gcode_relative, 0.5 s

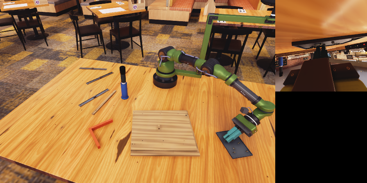R 416 384 21, 52 -62 -59, 77 64 0, 6. Camera 1059 164 720, -75 -26 -60, -31 95 -2

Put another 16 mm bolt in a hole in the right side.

G91 G1 X7.4 Y-16.4 Z21.4 A0.4 B3.9 C-1.4 S0.1
